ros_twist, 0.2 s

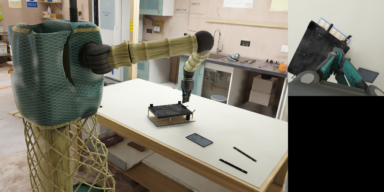R 772 -267 159, 0 0 -100, -8 -100 0, 0. Base. Camera -679 -1274 800, 67 66 -34, 71 -70 4

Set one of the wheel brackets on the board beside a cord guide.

twist: {linear: {x: 0.066, y: -0.130, z: -0.064}, angular: {x: 0.01, y: -0.02, z: -0.82}}
gripper: {position: 0.000}
cmd_vel: {linear: {x: 0.000, y: 0.000}, angular: {z: 0.00}}
